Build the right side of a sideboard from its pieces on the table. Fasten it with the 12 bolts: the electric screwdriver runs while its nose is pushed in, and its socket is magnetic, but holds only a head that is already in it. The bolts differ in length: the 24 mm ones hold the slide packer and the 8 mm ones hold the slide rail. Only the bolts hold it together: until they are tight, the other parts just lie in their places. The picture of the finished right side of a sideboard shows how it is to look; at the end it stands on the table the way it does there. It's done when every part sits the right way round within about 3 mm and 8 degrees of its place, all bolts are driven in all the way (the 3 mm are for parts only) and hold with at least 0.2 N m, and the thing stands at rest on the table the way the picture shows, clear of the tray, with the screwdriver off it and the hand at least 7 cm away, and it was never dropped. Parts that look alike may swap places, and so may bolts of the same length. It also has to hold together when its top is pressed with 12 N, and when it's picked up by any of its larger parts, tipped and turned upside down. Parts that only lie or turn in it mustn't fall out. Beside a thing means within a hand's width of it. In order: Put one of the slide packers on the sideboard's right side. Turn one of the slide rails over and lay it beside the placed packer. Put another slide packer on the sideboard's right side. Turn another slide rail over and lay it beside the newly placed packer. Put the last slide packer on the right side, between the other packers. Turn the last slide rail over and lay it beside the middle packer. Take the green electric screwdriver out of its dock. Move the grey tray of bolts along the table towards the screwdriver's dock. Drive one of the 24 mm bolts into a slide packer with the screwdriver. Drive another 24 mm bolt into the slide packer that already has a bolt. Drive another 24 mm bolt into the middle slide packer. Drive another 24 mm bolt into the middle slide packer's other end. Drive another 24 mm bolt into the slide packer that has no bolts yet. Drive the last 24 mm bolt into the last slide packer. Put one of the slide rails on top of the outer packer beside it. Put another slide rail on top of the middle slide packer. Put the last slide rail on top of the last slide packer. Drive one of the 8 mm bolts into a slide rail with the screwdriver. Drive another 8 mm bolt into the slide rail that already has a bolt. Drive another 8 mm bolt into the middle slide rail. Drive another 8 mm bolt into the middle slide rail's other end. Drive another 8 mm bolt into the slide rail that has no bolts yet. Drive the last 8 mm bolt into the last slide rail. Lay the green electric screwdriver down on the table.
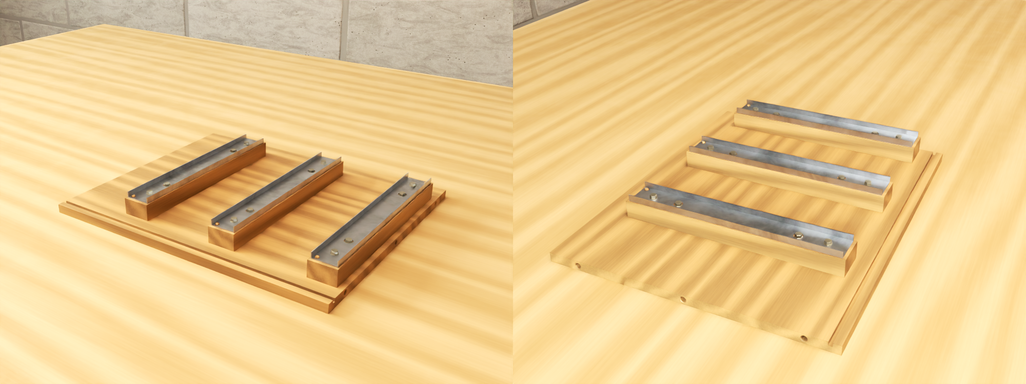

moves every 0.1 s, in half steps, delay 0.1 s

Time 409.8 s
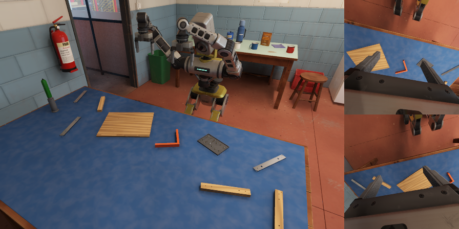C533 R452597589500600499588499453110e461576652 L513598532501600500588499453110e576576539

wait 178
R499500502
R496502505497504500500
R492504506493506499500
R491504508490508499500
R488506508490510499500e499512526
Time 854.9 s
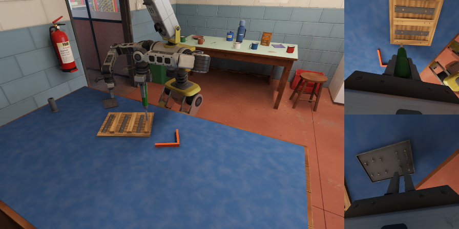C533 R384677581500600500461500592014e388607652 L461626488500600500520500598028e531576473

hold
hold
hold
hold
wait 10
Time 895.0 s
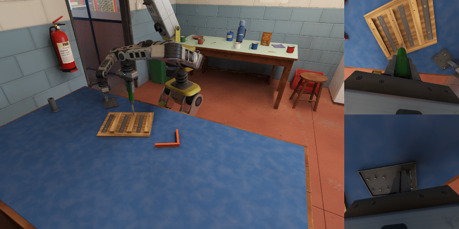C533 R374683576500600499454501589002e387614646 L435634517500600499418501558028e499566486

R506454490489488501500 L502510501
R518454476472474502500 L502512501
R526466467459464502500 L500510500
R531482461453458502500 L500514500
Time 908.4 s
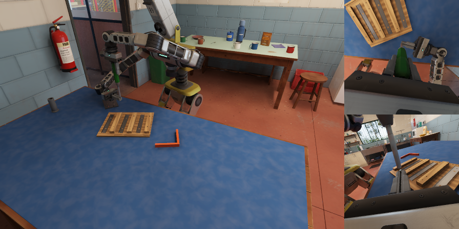C533 R411661542581505442442500419002e395637637 L410615543500600499418501558028e476562514

L500510500
L501504498
L500500497
L500500497
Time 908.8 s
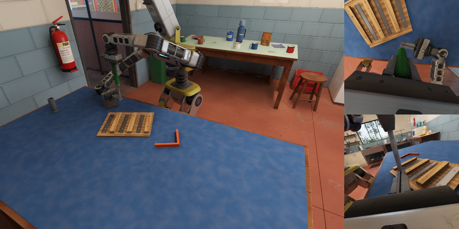C533 R411661542581505442442500419002e395637637 L410617543500600500418500558028e476563513

L504500501
L505500504
L500500506
L497500503
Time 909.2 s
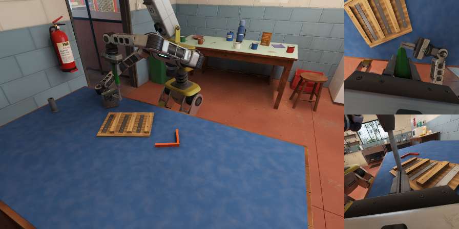C533 R411661542581505442442500419002e395637637 L410617543500600499418500557028e476563513

R500498500498500499500 L496500499
L500500494
L505500497
R500498500 L507500501
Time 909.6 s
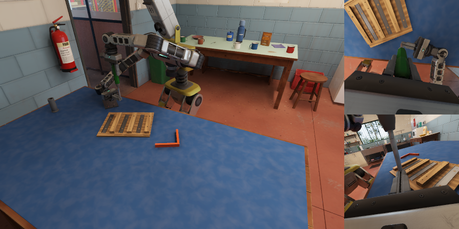C533 R411661542581505442442500419002e396638637 L410617543500600500418500558028e475563513

L502500507
L498502506498510499500
L497502500501526498500
L500502497503536500500
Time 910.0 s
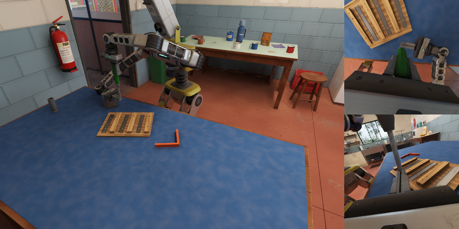C533 R411661543581505442442500419002e396638637 L410617543500600499422501562028e476563513

L501502498500538500500
L502502501500538500500
L500502500500538500500
L500502500500538500500
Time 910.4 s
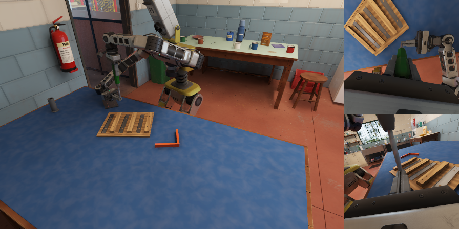C533 R411661543581505442442500419002e396638637 L410617543500600499443501582028e475564512

L500502500500538500500
L500502500500538500500
L500502500500536500500
L500502500500536500500
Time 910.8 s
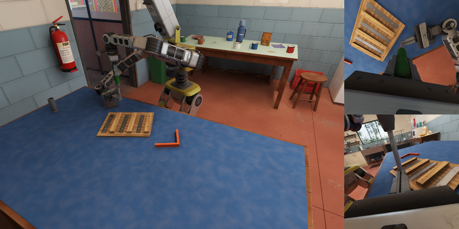C533 R411661542581505442442500419002e396638637 L410617543500600499468501595028e475566512

L500502500500538500500
L500502500500538500500
L500502500500538500500
L500500500500538500500
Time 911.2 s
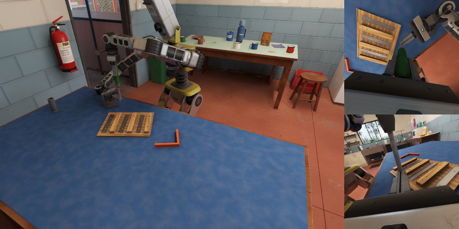C533 R411661542581505442442500419002e395638637 L410617543500600499497501600028e474567511

L500500500500536500500
L500500500500526500500
L500500500500512500500
hold
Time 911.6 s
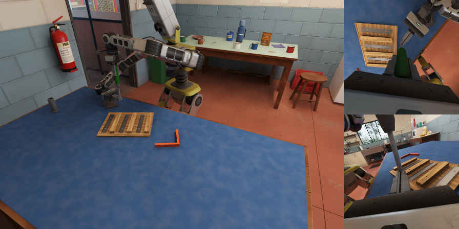C533 R411661542581505442442500419002e396638637 L410617543500600499519501598028e474568511

hold
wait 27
R500500500500500500514
R500500500500500500510
hold
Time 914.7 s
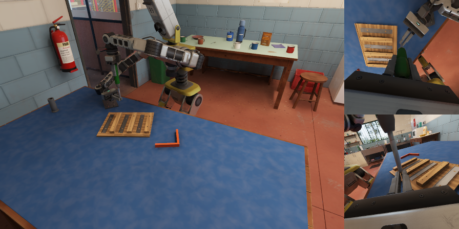C533 R411661542581505442442500419016e396638637 L410617543500600499520501598028e474568511

hold
R492500506
R477498517
R467502532501494511500
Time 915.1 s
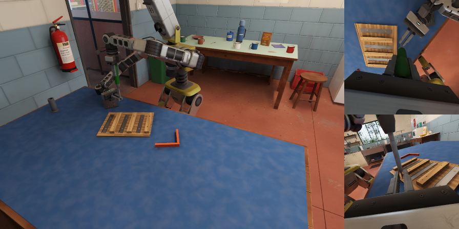C533 R410661543581505442442500418012e395637637 L410617543500600499520501598028e474568511

R467512545502484531500
R468520549505476546500 L505498491
R472524552506472555500 L512500476
R473526550506470558503 L522504453
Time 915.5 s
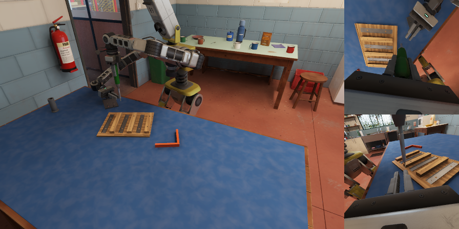C533 R403663552584523451452490413012e392632639 L410617543500600499520501598028e474568510

R473526548507470556500 L530508431
R471524546506470555495 L535510419e546500442
R470522548506470555500 L537510416
R468520549506470555500 L537508416
